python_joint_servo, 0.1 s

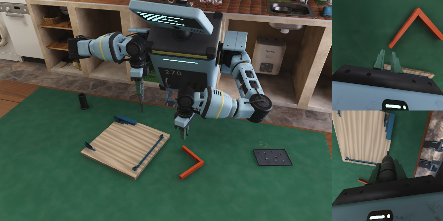R joints 136 40 -80 126 -69 99 -11, 372 -143 243, 0 0 -100, -98 -18 0, 35. L joints 103 28 -73 111 -103 103 156, 453 91 82, 0 0 -100, 97 -23 0, 17. Torso joints 348. Base. Camera 1317 261 889, -76 -23 -60, -27 96 -1
right.servo_j([2.375, 0.701, -1.398, 2.203, -1.204, 1.721, -0.200])
right.gripper.move(0.035)
left.servo_j([1.790, 0.482, -1.281, 1.933, -1.792, 1.797, 2.723])
left.gripper.move(0.017)
torso.move(0.348)
base.move(0.000, 0.000, 0.000)

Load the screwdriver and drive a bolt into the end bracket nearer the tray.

right.servo_j([2.374, 0.688, -1.396, 2.185, -1.206, 1.726, -0.220])
right.gripper.move(0.025)
left.servo_j([1.795, 0.482, -1.278, 1.934, -1.786, 1.801, 2.724])
left.gripper.move(0.008)
